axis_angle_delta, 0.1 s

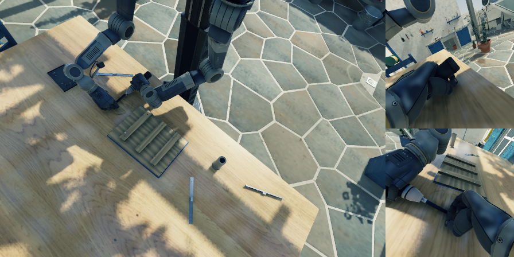R 406 -73 -4, -32 5 -95, 11 99 2, 0, tips 18 39 106, 19 52 108, 7 44 65, -10 42 58, -22 41 53. L 212 -85 -9, -32 -39 -86, 10 89 -44, 0, tips 36 -63 103, 20 -36 71, 5 -34 71, -9 -30 66, -21 -28 65. Base. Camera 665 458 907, -42 -15 -89, -63 76 17

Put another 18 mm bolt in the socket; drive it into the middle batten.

right position: -0.2 0.0 -0.1; rotation: -0.41 0.88 -0.22 0.3; gripper: 0.0; thumb: 0.1 0.7 -0.4; index: 0.1 -0.6 -0.4; middle: 0.0 0.0 -0.2; ring: 0.0 0.1 -0.1; little: 0.0 0.0 -0.1
left position: 0.6 0.1 0.2; rotation: 0.25 0.58 -0.78 0.3; thumb: -0.1 -0.2 -0.1; index: 0.1 -0.8 -1.6; middle: 0.0 -0.9 -1.4; ring: -0.1 -1.2 -1.0; little: -0.1 -1.2 -2.0
base: 0.0 0.0 0.0
